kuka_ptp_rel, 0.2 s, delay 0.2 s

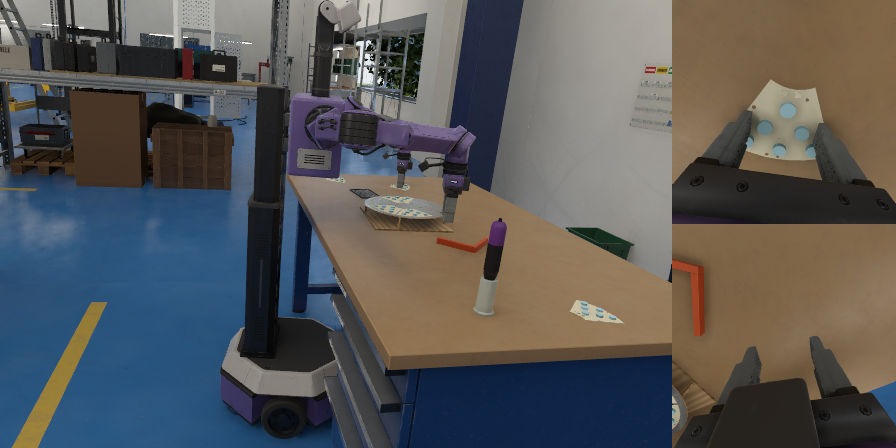R joints 127 78 51 115 -53 -101 76, 441 -360 148, 0 0 -100, -18 -98 0, 59. L joints 105 70 40 58 -44 -75 -12, 467 641 14, 0 0 -100, 23 97 0, 72. Torso joints 697. Base. Camera 53 -1746 523, 5 95 -29, 100 -2 8

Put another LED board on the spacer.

L: PTP_REL {A1 1.54, A2 0.60, A3 -0.15, A4 0.75, A5 -0.57, A6 -1.17, A7 0.86}
L: GRIP(46.8)
